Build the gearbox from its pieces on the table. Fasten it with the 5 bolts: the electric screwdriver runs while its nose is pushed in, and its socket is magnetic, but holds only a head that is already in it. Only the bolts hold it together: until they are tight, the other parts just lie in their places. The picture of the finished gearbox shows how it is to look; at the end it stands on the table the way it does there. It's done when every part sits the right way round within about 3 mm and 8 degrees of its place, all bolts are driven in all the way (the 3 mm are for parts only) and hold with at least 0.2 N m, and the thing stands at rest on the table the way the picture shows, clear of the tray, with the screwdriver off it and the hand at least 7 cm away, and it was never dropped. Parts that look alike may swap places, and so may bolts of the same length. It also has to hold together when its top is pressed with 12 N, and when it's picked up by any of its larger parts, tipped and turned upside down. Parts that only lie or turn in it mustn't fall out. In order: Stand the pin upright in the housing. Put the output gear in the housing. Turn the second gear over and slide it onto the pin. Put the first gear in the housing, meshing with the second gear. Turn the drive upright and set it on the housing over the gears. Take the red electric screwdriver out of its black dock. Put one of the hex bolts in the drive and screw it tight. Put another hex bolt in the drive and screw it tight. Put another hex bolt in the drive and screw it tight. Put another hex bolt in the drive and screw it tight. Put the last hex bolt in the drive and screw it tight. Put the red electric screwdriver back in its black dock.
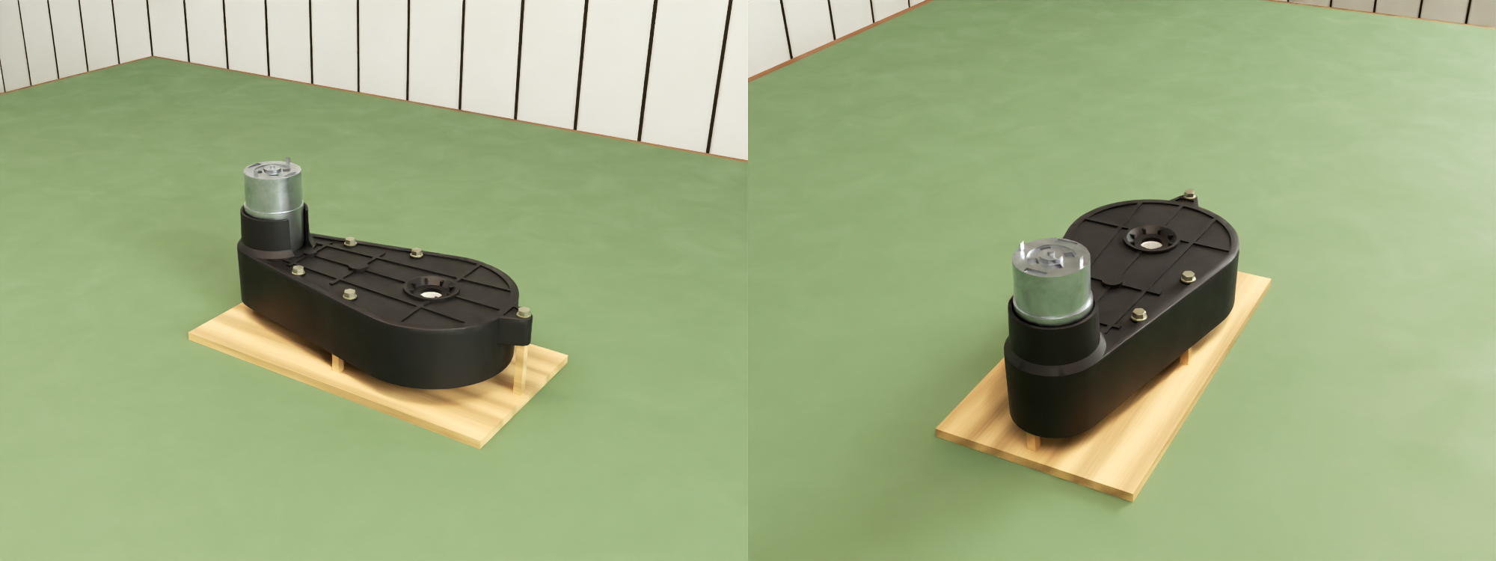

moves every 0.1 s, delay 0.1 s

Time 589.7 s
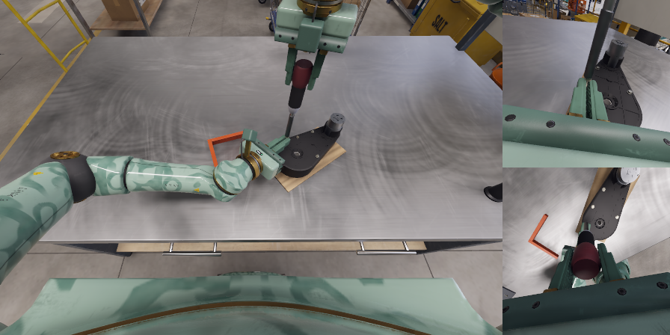C560 R519565337500600499594500465034e583521304 L520610338569520569571499429003e412581292 E500560

R499504499 L501496500506500493500
R499504499 L500496501507500493500
L501497500507500494500
L501497500506500495500
R500503499 L500498499504500496500
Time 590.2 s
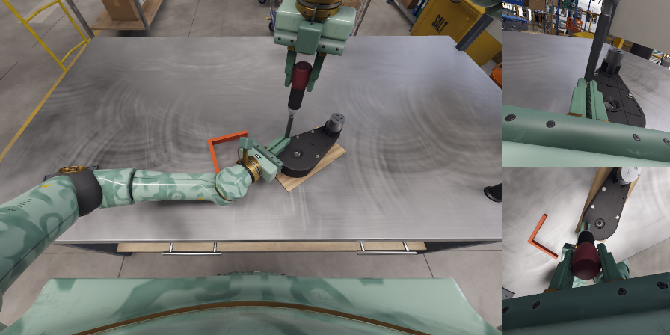C560 R519566337500600499594500465034e583522304 L521610339571506570571499429003e413586288 E500560

L500498499
R501502500 L500497499501500499500
R501500500
R499499499 L500500500500500500500
L500500500
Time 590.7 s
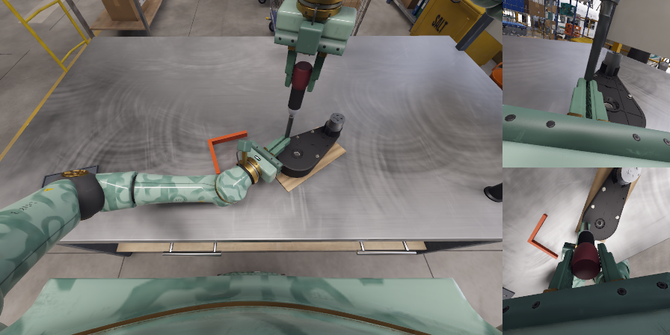C560 R519566337500600499594500466034e583522304 L521610339571502570570499429004e413588286 E500560

hold
hold
hold
R500500499 L500498499
R501499499 L501497499
R501499499499500501500 L501496499501500499500
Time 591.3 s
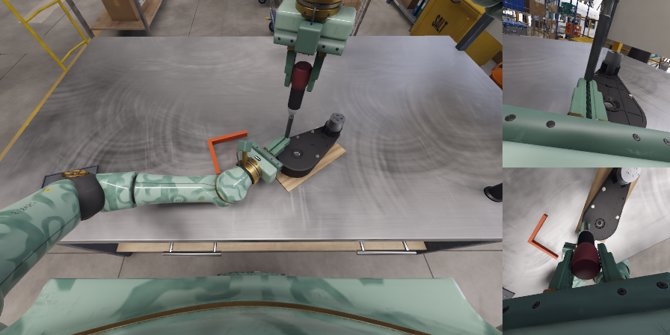C560 R519566337500600499594500465034e583522304 L521610339571503570571499429003e413588286 E500560

hold
hold
hold
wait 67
L500499500501500500514
L500499500501500500510
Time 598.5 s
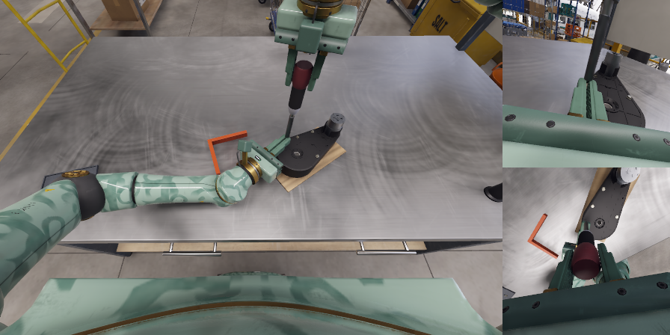C560 R519566337500600498594500465034e583522304 L521610339571502570571499429003e413588286 E500560

hold
L500500499
R500496499 L498500498
R500493499 L495500495
R501490499 L491499491499500500500
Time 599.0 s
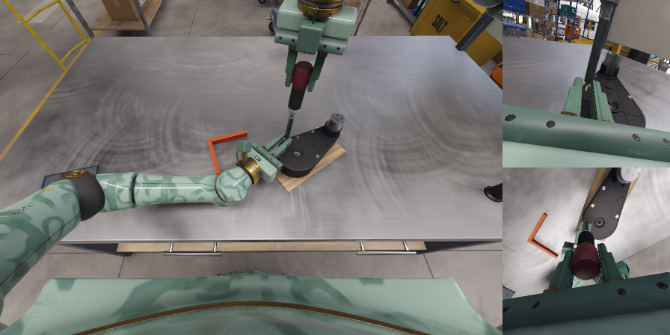C560 R519566337499600498594500465034e583522304 L520609338571501571571500429013e413588286 E500560

R502487499 L488498488
R507487499 L483497487497500500500
R514489499 L478495487494500499500
R522492498 L474493487491500499500
R529497498 L470490489488500499500
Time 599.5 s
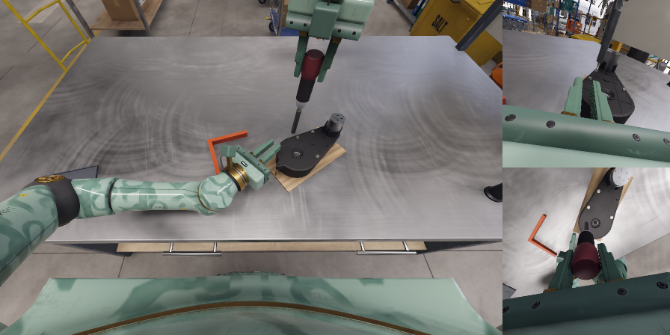C560 R524560337499600498594500465034e585519303 L511608332571506570571494429013e404587283 E500560

R535502498501500500500 L467489492486499499500
R538506498 L464490495483498499500e466472496
R537509498 L462491496482497499500
R532511498 L461494496482497499500
R525512498 L460498496481496499500
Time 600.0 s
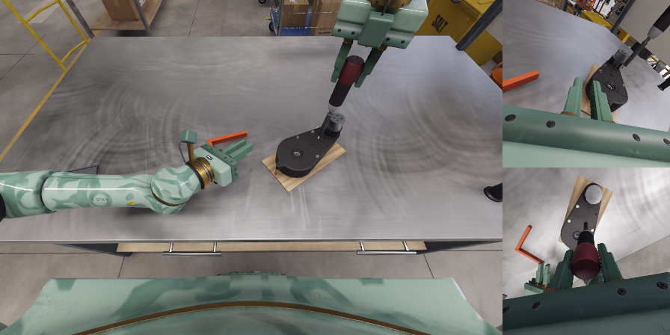C560 R543564336499600499594501465034e600520295 L491603328569526568573472437013e385574279 E500560

R517511498 L460501497481495500500
R510509498 L460502497482495500500
R504507498 L460503497482494500500
R500504499 L459504496482494500500
L458503495483493500500
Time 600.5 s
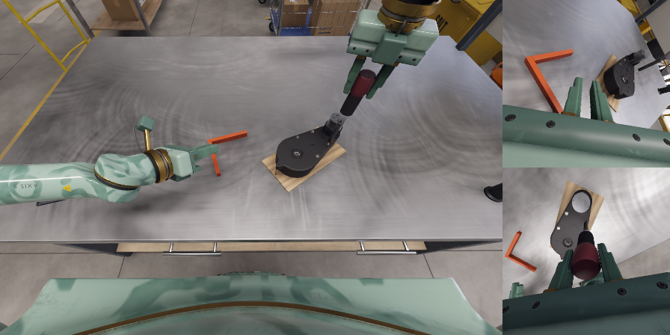C560 R550570336499600499594501466034e606524291 L470604326563548561577453458013e370558271 E500560

R500499499 L458502495483492501500
R500499499 L459503495482492501500
L459503495483492501500
L458502494484491502500
L458502493484490502500
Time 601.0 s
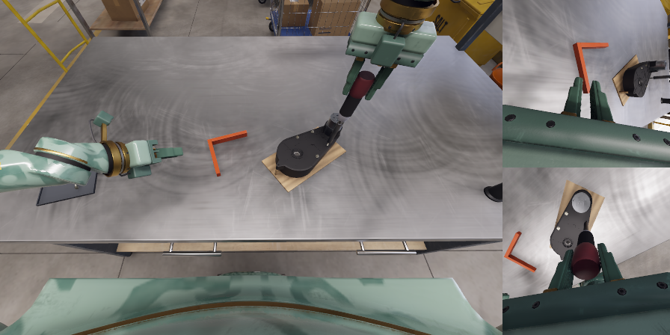C560 R550570336499600499594501465034e606524291 L447605323554566552582445486013e361543258 E500560

L458502494484489502500
L458502494484489503500
L457502494484489503500
L455501495485489503500
L455501495485488504500
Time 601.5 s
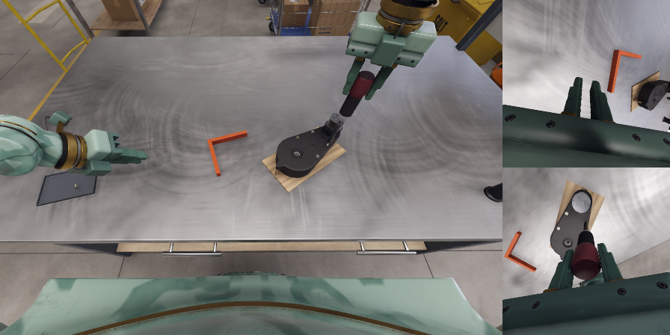C560 R550570336499600499594501465034e606524291 L424606319541582540583448519013e357538244 E500560

L456501494486488504500
L457501494486487505500
L457502494486487505500
L458502495487487506500
L458503495488486506496
